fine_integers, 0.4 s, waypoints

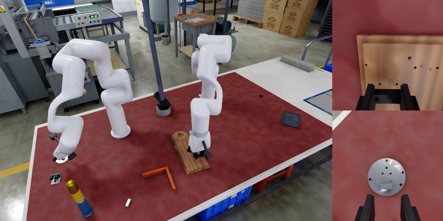R 178 -653 75, -56 -34 -76, -52 86 0, 30. L 486 -12 60, 0 0 -100, -10 -99 0, 28. Camera 1057 -404 858, -74 30 -60, 41 91 -6
17779,-65291,7486,6560,-23569,2433,3001,48561,-1151,5990,-31332,1591,-11,2845

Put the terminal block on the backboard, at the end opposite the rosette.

17776,-65289,7489,6559,-23570,2432,3000,48370,-1224,4685,-31381,1710,-173,1732
